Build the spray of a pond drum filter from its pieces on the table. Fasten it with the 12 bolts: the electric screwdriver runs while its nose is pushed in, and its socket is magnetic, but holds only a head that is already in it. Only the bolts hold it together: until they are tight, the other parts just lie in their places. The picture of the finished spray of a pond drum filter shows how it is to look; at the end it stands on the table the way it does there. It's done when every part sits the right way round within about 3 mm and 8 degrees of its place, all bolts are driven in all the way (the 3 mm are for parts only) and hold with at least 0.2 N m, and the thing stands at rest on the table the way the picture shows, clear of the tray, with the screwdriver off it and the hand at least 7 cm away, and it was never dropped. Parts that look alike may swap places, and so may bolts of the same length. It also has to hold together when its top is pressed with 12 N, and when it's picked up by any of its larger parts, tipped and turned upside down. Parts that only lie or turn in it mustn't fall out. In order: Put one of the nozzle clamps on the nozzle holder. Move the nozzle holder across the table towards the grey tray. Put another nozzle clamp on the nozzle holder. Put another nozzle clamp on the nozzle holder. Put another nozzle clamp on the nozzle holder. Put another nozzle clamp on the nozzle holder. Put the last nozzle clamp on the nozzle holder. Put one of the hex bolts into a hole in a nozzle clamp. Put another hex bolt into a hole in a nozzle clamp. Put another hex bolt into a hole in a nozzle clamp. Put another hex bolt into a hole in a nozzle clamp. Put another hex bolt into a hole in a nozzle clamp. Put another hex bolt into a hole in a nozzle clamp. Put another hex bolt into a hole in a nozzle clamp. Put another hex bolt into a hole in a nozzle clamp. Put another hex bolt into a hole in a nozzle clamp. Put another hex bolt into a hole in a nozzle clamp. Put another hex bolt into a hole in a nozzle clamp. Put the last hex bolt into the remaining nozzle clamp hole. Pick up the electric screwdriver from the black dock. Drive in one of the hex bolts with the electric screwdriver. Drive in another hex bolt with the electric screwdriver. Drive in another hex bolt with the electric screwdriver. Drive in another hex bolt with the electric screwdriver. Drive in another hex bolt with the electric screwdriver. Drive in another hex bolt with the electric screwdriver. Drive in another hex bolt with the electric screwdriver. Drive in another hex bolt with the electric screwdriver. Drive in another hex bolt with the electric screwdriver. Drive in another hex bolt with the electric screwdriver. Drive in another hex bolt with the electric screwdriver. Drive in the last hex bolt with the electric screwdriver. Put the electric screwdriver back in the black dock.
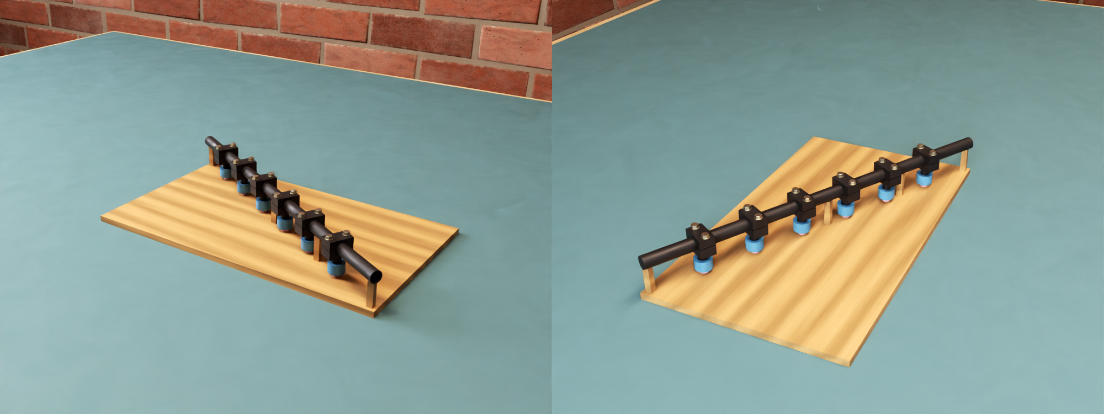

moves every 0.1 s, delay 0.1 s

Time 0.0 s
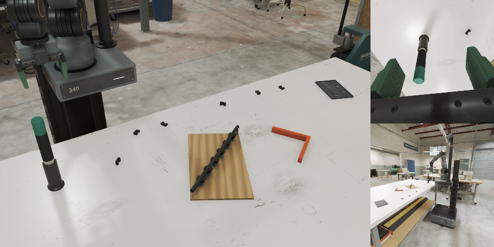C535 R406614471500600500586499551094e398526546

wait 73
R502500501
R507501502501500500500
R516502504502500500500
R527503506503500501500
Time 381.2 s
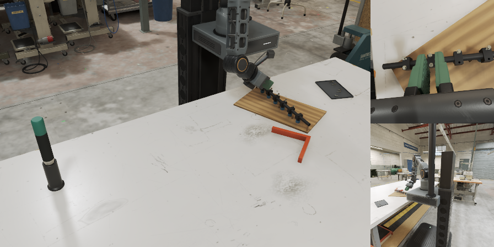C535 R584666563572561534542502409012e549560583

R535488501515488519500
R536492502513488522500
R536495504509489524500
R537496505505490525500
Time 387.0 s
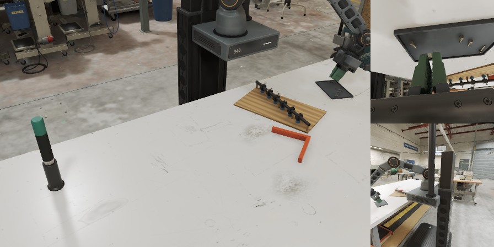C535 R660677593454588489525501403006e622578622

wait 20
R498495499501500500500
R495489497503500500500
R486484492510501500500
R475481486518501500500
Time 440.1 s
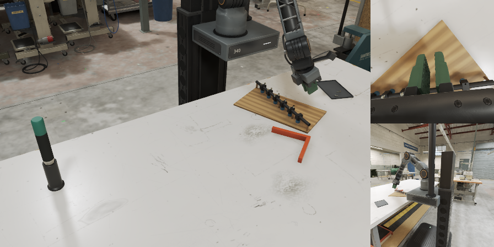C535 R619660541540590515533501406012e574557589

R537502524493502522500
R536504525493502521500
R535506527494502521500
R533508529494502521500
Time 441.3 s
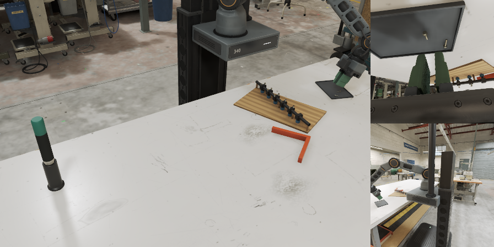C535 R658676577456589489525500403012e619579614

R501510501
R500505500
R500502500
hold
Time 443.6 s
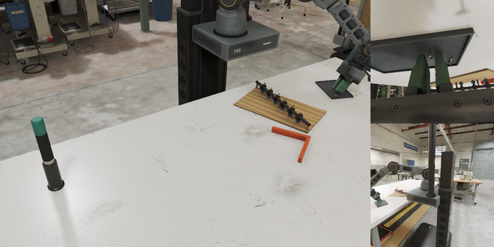C535 R659682578455589490523500403012e621587614

R500501500
hold
hold
hold
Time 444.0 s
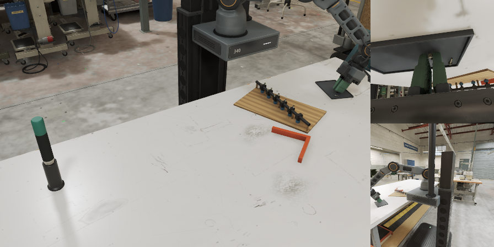C535 R659682578455589490523500403006e621587614

R500496500
R499490500
R499487500
R500489500
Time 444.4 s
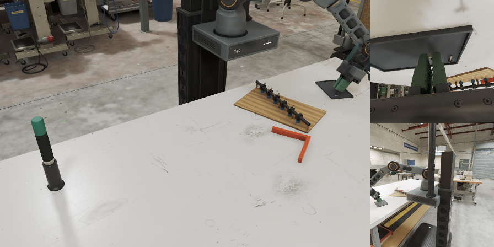C535 R659680578455589490523500403006e621586614

R501492500
hold
hold
hold
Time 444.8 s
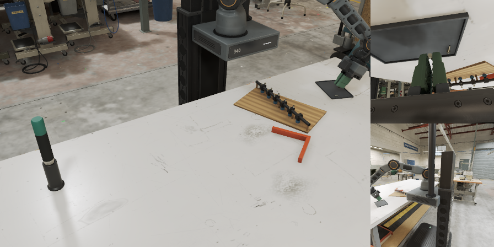C535 R659677578455589490523500403006e621583614

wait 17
R499499499
R497495497502500500500
R493490494505501500500
R485488486511502498500
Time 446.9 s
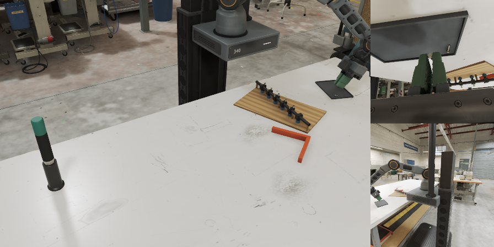C535 R659676577455589491523501403006e620583614

R477488478517503496500
R470490473520504494500
R467491472521504491500
R465492471521503487500
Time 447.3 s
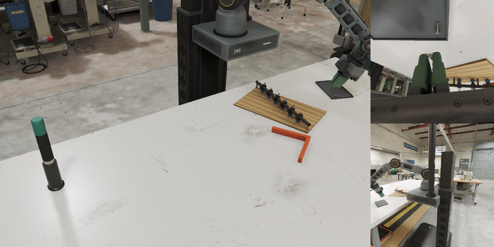C535 R650671569460591513520522404006e613579605

R465492469519503485500
R465493468517503482500
R467496468515504480500
R466497469512504478500
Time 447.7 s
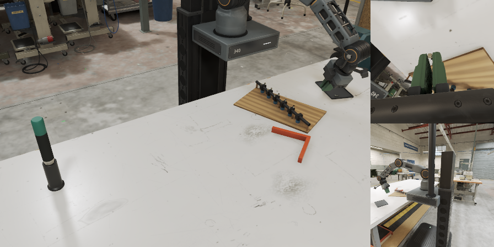C535 R635667555482590541523544413006e599577591

R466497470509504476500
R466497471506504474500
R466498470503505473500
R465499468499505473500
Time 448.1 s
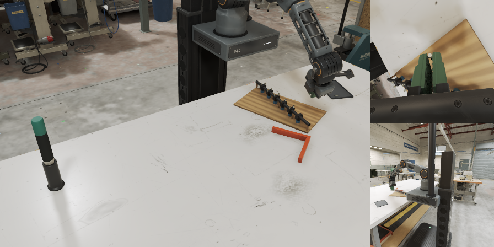C535 R620666541517583554535546418006e583579580

R466501468496506473500
R468502470493507473500
R470503471491507475500
R475504475490507480500
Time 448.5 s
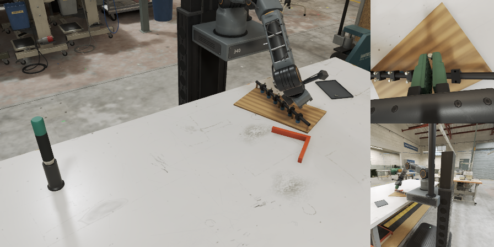C535 R605666527554570547543525413006e566584574

R480506480490506484500
R487506487492504490500
R493507493496502495500
R498504496498501498500
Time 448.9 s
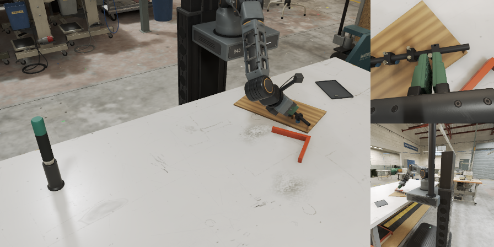C535 R596668518574559532538503408006e556590572

R499502499
R499501500
hold
R500500500
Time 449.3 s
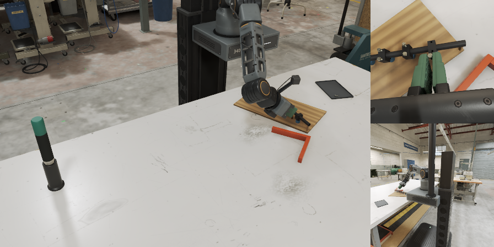C535 R595669517575559530538500407006e556591571

hold
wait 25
R503503501
R507506503
R510507504
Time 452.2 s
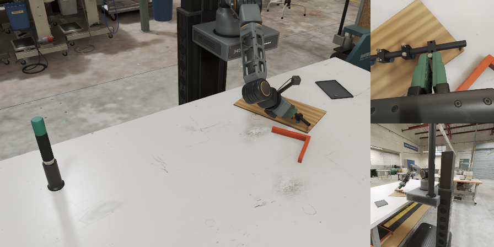C535 R596670517575559531538500407006e556592571

R510506504
R506504502
R502502501
R500501500
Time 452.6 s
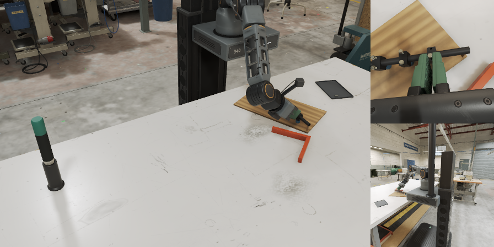C535 R600673519575559531538500407006e558592571

R500501500
hold
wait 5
R500501500
R500502500
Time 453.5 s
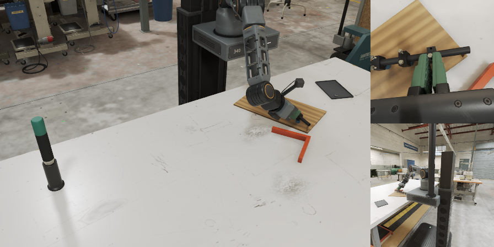C535 R600673519575559531538500407006e558593571

R500502500
R500502500
R500503500
R500503500
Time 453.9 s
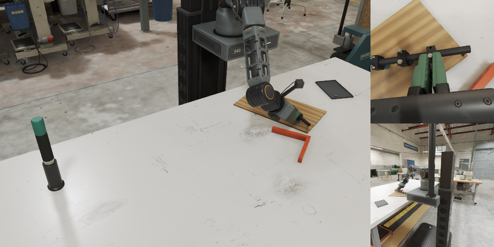C535 R600674519575559531538500407006e558593571

R500502500
R500502500
hold
hold
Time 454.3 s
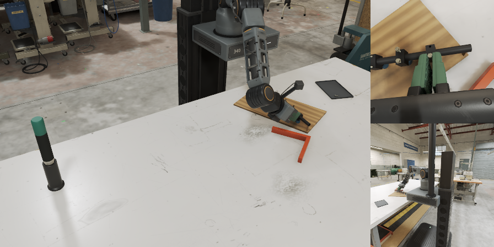C535 R600675519575559531538500407006e558594571

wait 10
R500500500500500500514
R500500500500500500506
hold
hold
hold
hold
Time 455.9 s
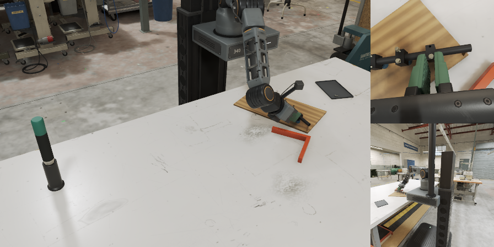C535 R600675519575559531538500407012e558595571

R500498500
R499493500
R498487500499499500500
R502480502496496499503
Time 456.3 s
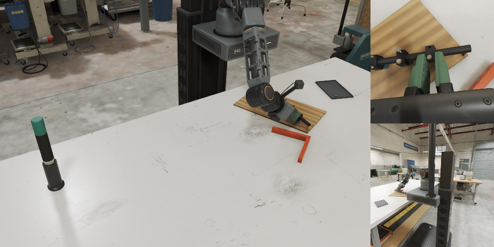C535 R600674519575559531538500407012e558593571

R508477505493491498500
R514480509488485498500
R518485510484480497500
R520488511482478497497
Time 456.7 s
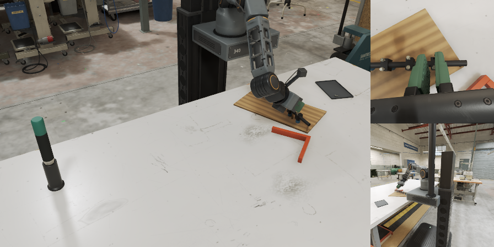C535 R602665521572561533549489414013e560585573

R520491512482479497500
R520493513482479497500
R520496513482479497500
R520497513482478497500
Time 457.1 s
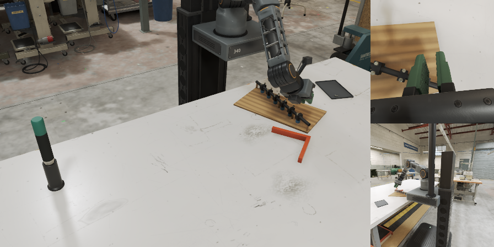C535 R611661526563567538572465440014e567578576

R520497513482478496500
R520498514482479496500
R521499515482479497500
R521499515481479497500
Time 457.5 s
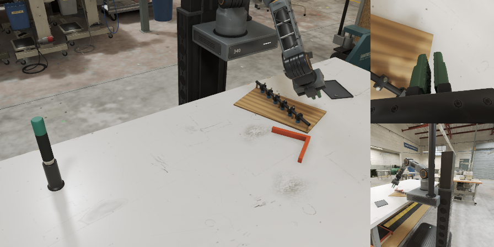C535 R620660532555575537583449479009e573572579

R521500515482479497500
R521500516482479497500
R521501517482479497500
R520501518482479497500
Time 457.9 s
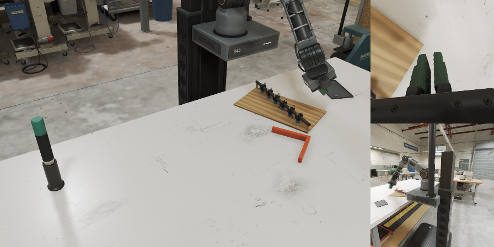C535 R630660539548582532581445521009e580566585

R519501518482479497500
R520502518482479497500
R520504518482479497500
R519505519482478496500
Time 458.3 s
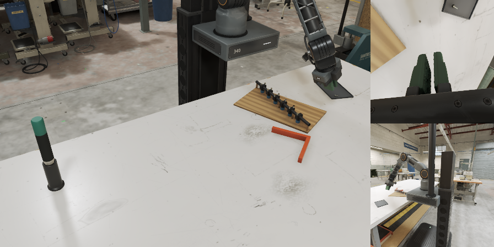C535 R638661547543588522565453560009e586561591

R519506519482478496500
R519507520482479497500
R519509520482479497500
R519510520482479497500
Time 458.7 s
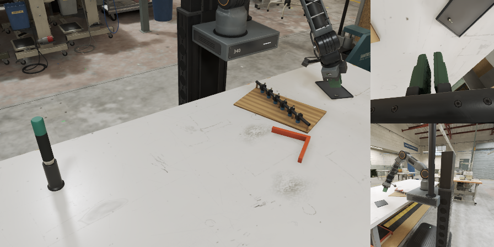C535 R647664556542590511538471588009e591557597

R518512520482479497500
R518514520482479496500
R517516519483480496500
R512518514487485498500
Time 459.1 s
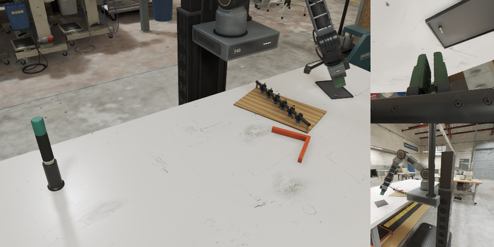C535 R655669565545589500507496600009e597557602

R508518509491490499500
R504515505495494499500
R501511503498497499500
R500506501
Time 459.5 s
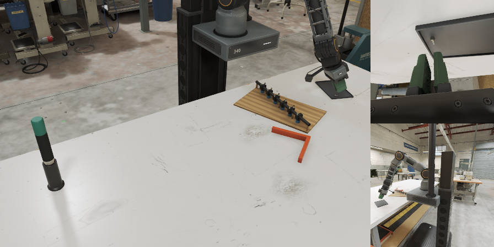C535 R659676570547588495490511599009e602561603

R500502500
hold
hold
hold
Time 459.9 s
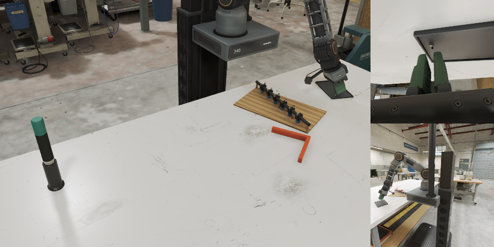C535 R659678570548588495489512599009e602563603

hold
hold
hold
hold
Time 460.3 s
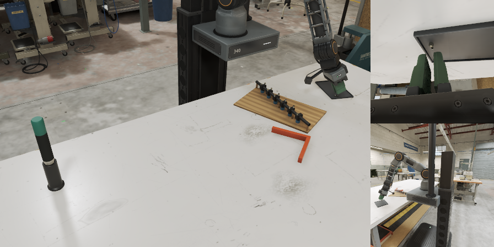C535 R659678570548588495489512599009e602562603

hold
hold
hold
hold
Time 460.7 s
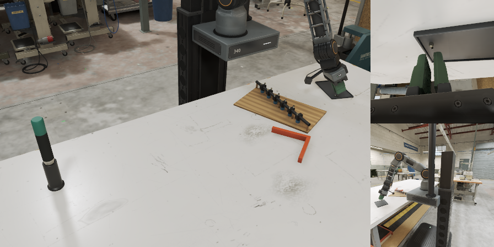C535 R659678570548588495489512599009e602562603

hold
hold
hold
hold
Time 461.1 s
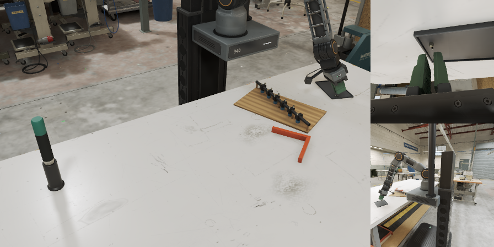C535 R659678570548588495489512599009e602562603

R500502500
R499505500
R499506501
R499506501
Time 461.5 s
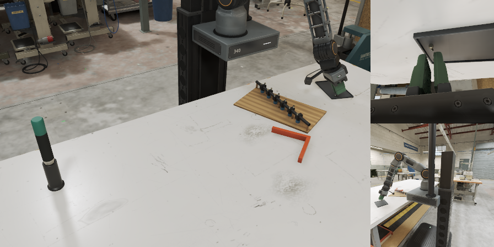C535 R659679570548588495489511599009e602563603

R499505501
R500503500
R500502500
hold
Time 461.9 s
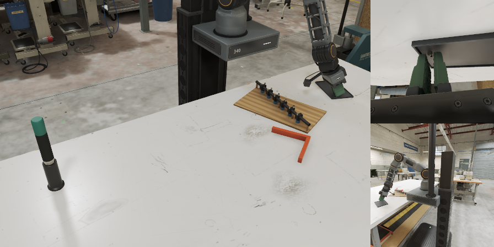C535 R658681570548588495489511599009e603565602

R499501500500501500500
R499500500500503500500
R500500501500506500500
R500500501500510500500
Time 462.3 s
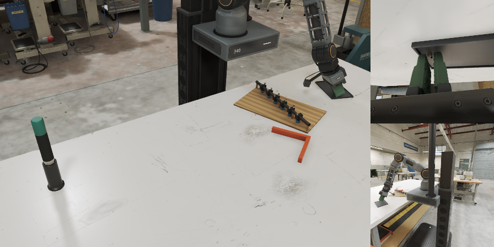C535 R658682570548588494491512599009e603565602

R500500501500511500500
R501500500500510500500
R501501500500507500500
R500500500501504500500
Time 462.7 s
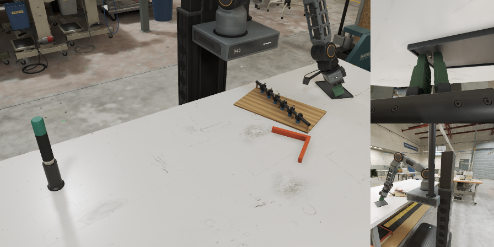C535 R658682570546588487506512599009e604564604

R500500500503502500500
R500501500504501500500
R500501499505500499500
R499501499506500499500
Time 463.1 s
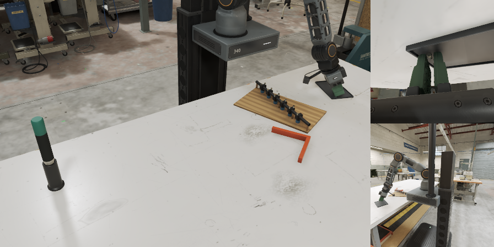C535 R659682571546588488510508599009e604564604

R499501499505500500500
R499501500504500500500
hold
hold
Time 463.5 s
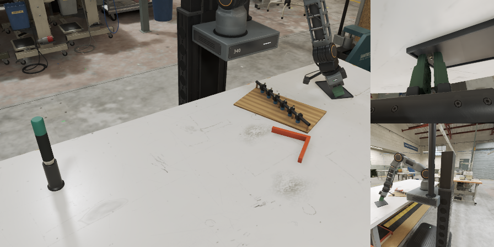C535 R658682570546588495510500599009e603565602

R500501500500500500491
hold
hold
hold
hold
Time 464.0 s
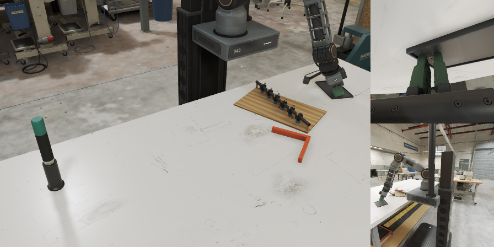C535 R658682570547588495510500599007e603565602

hold
hold
R500496501
R501490501
R501487500
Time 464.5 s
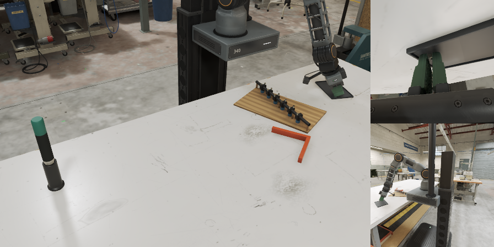C535 R658682570547588495510500599006e603565602

R500488499
R500492499
hold
hold
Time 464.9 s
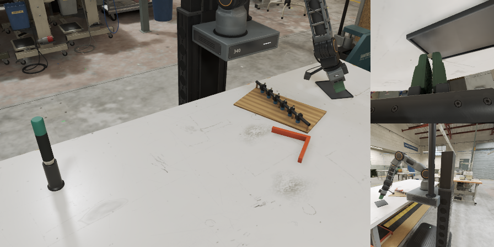C535 R658677570547588495510500599006e602561604

hold
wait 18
R499500499500499501500
R498500498500499502500
R497500497501499503500
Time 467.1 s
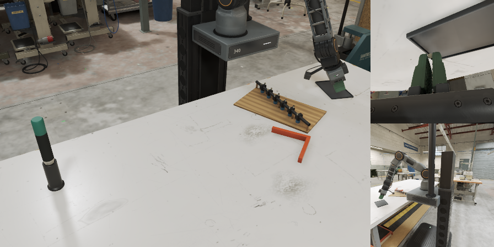C535 R658677570546589496510500600006e602561604

R494499495501498505500
R492499492501498507500
R491498490500497509500
R488498489500496511500
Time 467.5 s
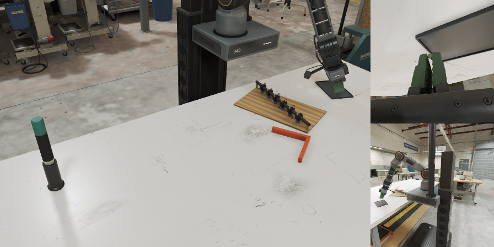C535 R656676568540592498507499600006e601561603

R485497486501496513500
R481497481501495517500
R476497475500493522500
R473498472498492525500
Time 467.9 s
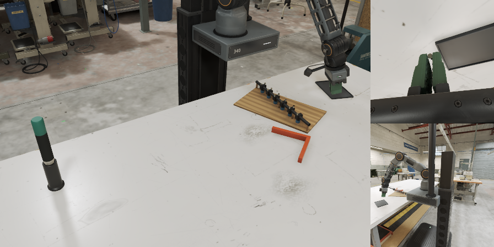C535 R650675561521598501500499600006e600563601

R471498472497491526500
R469497472497491527500
R469496471497491527500
R469497471496491526500
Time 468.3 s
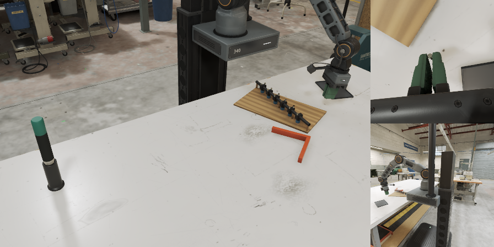C535 R637674549483598498487500599006e602570597

R469497471494491526500
R469496472493491526500
R469496473493491526500
R471496475494492524500
